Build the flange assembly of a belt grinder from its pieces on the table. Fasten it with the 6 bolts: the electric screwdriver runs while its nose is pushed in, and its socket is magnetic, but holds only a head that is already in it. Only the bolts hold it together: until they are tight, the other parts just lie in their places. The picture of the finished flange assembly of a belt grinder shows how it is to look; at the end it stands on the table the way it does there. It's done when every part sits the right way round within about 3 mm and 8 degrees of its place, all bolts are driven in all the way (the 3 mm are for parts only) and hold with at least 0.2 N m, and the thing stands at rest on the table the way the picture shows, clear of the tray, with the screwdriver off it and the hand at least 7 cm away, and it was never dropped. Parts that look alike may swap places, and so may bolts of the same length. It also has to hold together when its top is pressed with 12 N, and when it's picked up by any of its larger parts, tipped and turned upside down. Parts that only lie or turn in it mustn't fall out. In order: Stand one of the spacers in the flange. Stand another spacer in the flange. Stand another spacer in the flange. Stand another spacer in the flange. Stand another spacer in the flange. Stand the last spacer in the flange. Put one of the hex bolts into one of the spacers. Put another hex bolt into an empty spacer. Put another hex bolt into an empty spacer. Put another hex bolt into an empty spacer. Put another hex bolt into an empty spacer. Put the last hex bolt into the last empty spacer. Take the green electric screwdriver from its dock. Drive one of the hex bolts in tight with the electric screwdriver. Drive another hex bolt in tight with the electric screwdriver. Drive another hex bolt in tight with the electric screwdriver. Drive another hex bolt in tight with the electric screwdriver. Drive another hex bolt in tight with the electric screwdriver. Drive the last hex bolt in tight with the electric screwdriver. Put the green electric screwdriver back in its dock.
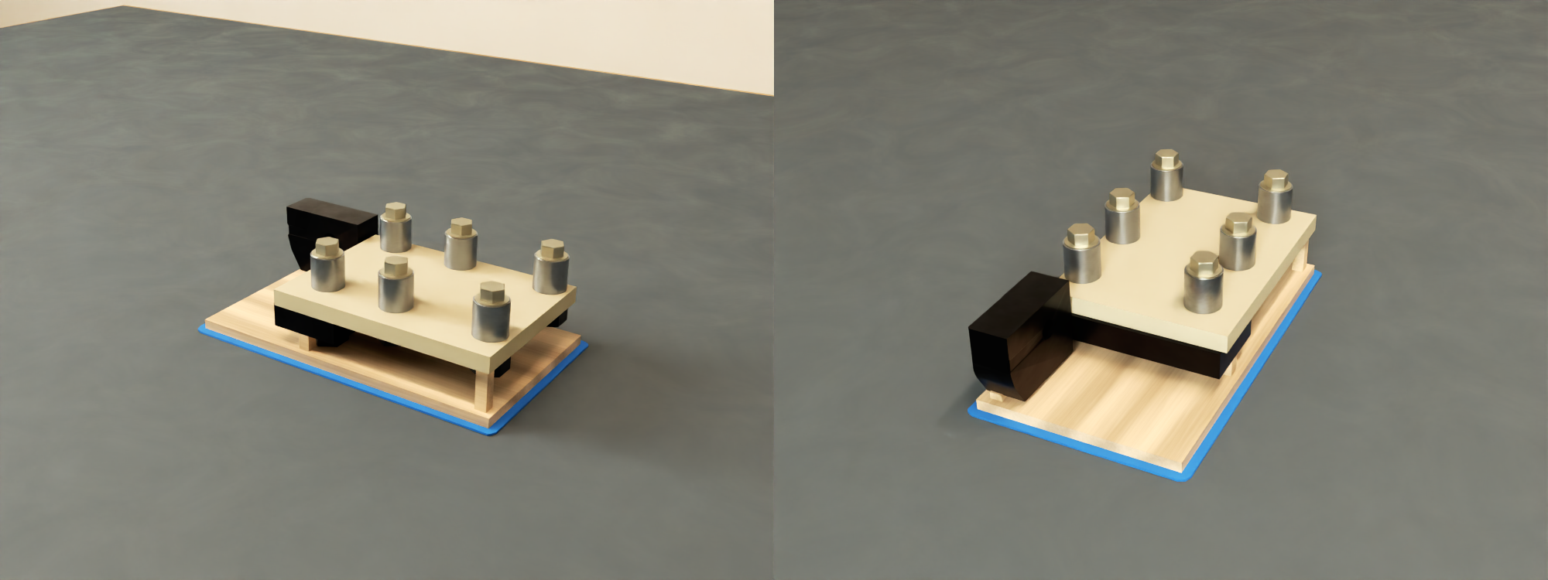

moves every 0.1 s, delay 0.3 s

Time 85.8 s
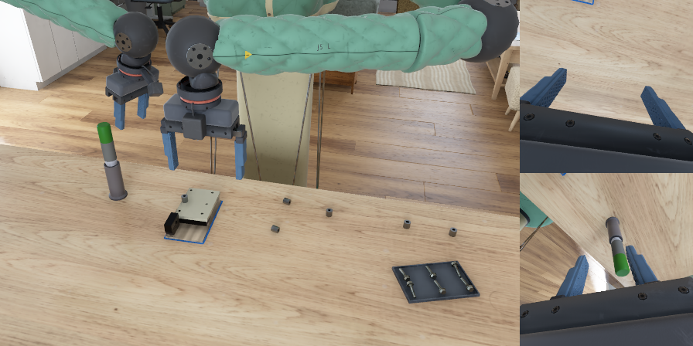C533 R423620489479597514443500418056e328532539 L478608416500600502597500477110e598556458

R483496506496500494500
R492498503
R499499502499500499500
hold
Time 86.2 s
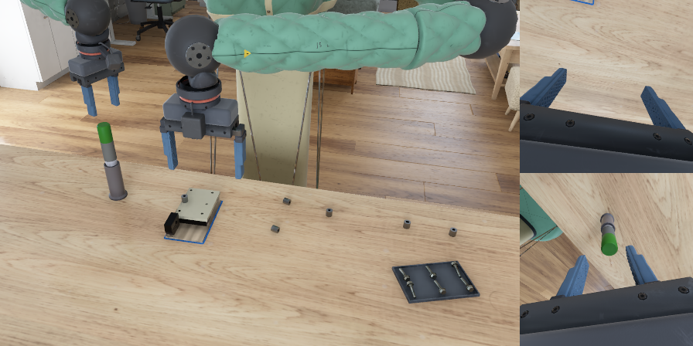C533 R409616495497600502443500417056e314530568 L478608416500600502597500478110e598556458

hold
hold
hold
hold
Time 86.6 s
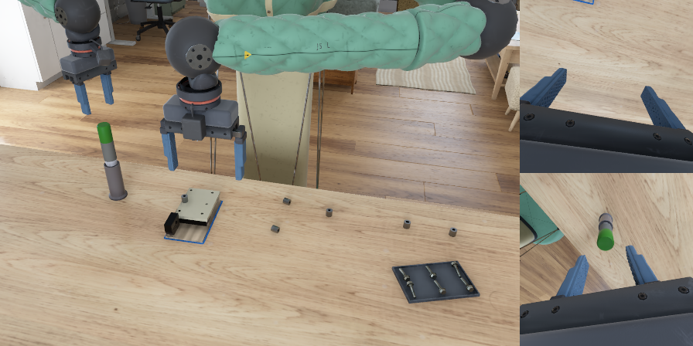C533 R406616496500600500443500418056e312529573 L478608415500600502597500477110e598556458

R501498501
hold
L502499501500500500460
L503499503500498500460
L505500507500495500460
L509502512500490500460
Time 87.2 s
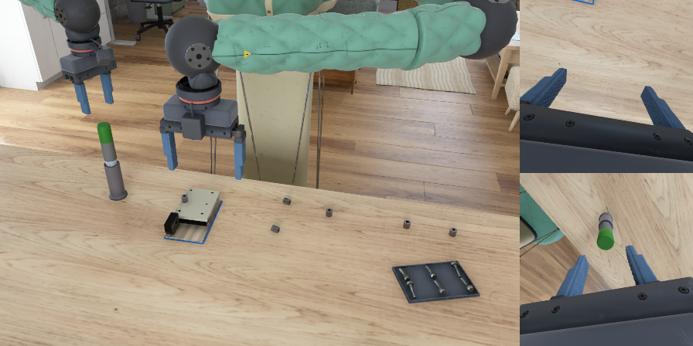C533 R406616496500600500443500418056e312529573 L478608416500600502597500477110e598556458

L513504517500486500468
L516505521500483500500
L517506523500481500500
L518508524500480500500
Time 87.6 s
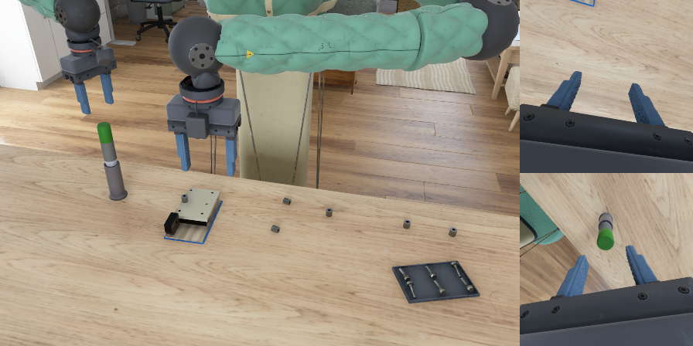C533 R406616496500600500443500418056e312529573 L479609418500600502599500484069e600557459

L517509525500480501500
L517511526500480501500
L516512526500480500500
L517512526500480500500e513511509
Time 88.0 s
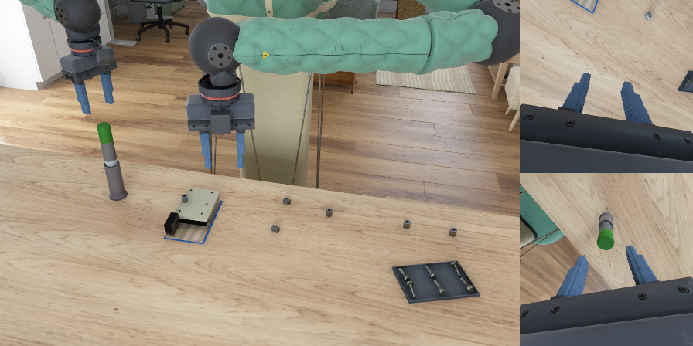C533 R406616496500600500443500418056e312529573 L486612427500600502599500511046e607561463

Re501499494 L517511525500480500500
L518512525500480500500
L517513524500480500500
L517518523500482500500
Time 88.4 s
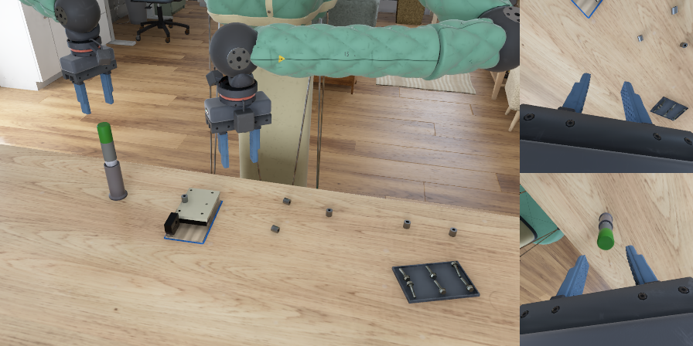C533 R406616496500600500443500418056e312530574 L492617437499600501592500539046e615566468

L517522521500483500500
L515532519501485500500
L512540516500487500500e506518514
L509547514500489500500
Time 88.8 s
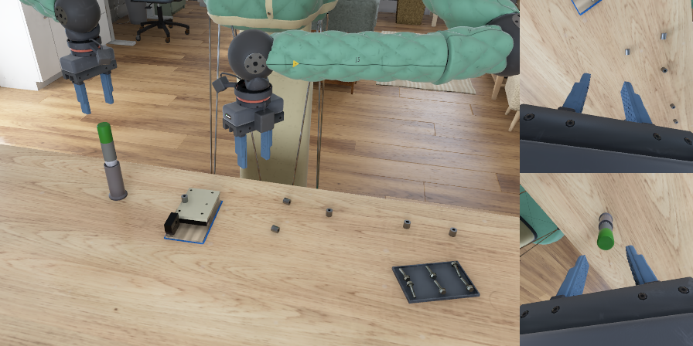C533 R406616496500600500443500418056e312529573 L499623447499600501578500563046e623571474

L508548512500491500500
L508550512500491500500
L508548511500491500500e501520513
L507540511500493501500
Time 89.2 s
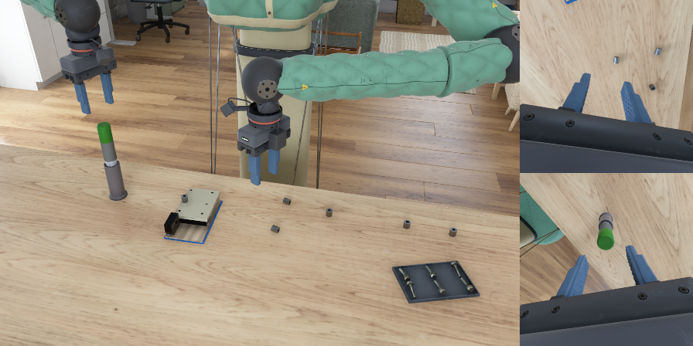C533 R406616496500600500443500418056e312529573 L504639454499600501564500577046e627578481

L505532509499494501500
L503520507
L502510504500498500500
hold
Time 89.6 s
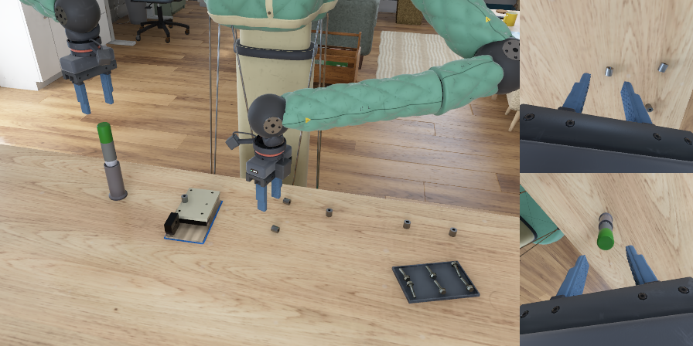C533 R406616496500600500443500418056e312529573 L507659459499600501554500584046e628586487

hold
hold
hold
hold
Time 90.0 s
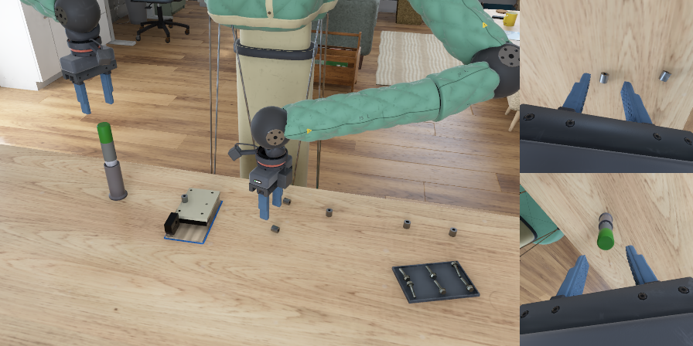C533 R406616496500600500443500418056e312529573 L508665460498600501551500586046e628589489

hold
L501499501
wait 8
L501499501500500500493
L502500500499500498500
L503501500497500496493
L503503500494501492493
L503506499492501487500e477503488
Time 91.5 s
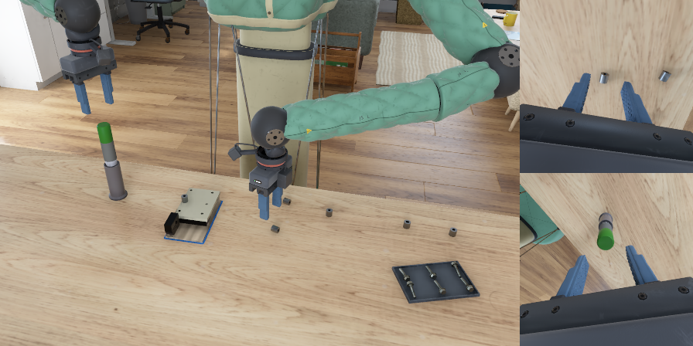C533 R406616496500600500443500418056e312529573 L508665461499600501551500586044e628589489

L503507498490500484500
L503508499489500483500
L504509500489500483500
L505508499489500483500e468507487
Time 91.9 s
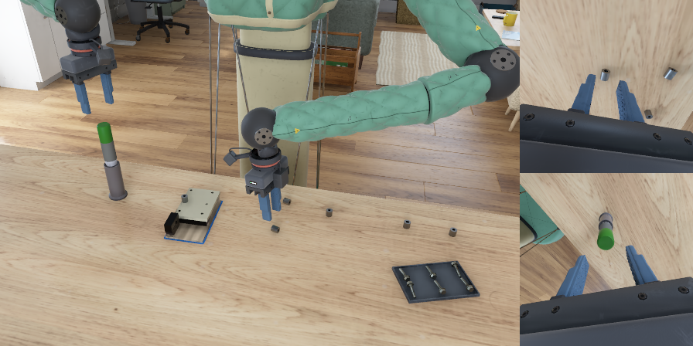C533 R406616496499600500443500418056e312529573 L508667460513599492551500586032e624590487

L505508498490500484500
L504508499491500486500
L503509499493500489500
L502509500496501494500
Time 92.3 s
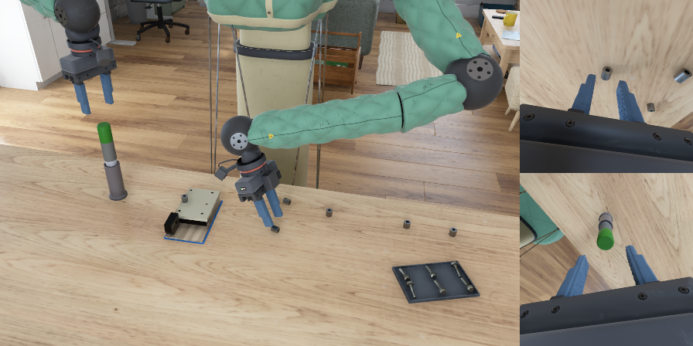C533 R406616496500600500443500418056e312529573 L510671459536591478551501586032e613593482

L501507500
L501504501500500499500
L500502500
hold
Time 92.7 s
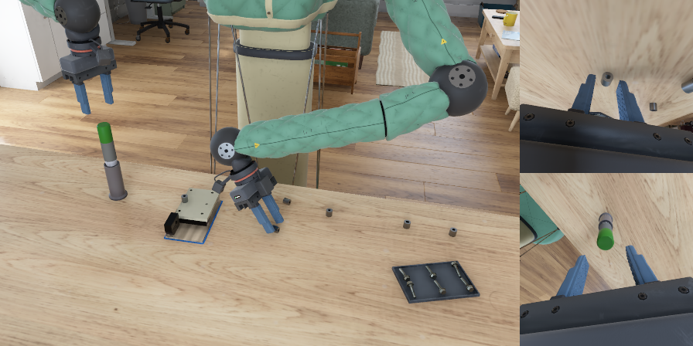C533 R406616496500600500443500418056e312529573 L510675459547583470552501585032e605595480

L501499501
L502499501500500500493
hold
L501499500500500501493
L501498501500500501493
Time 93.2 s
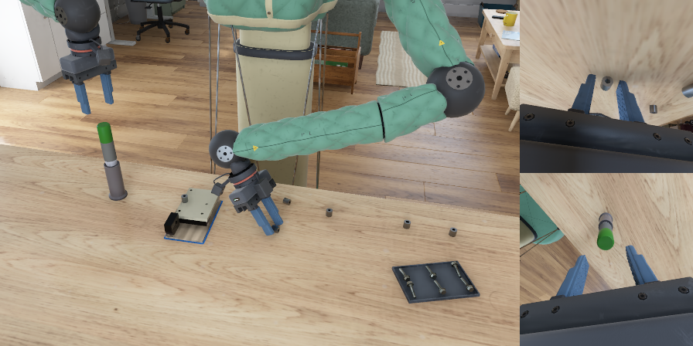C533 R406616496500600500443500418056e312529573 L510676459548583471552500585032e604596480

hold
L501499501500500500493
hold
L500499501499500500494
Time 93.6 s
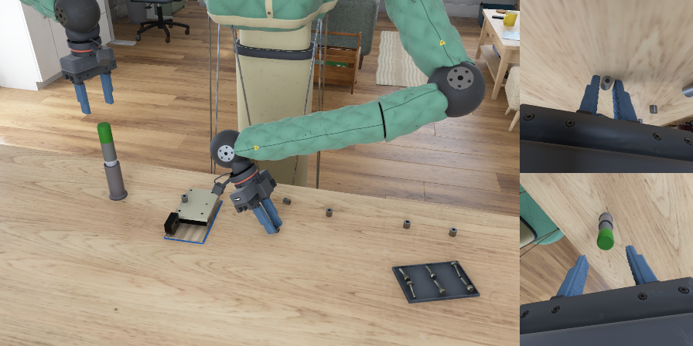C533 R406616496500600500443500418056e312529573 L510676459547583471552501585019e604596480

hold
L501499501500500500494
hold
hold
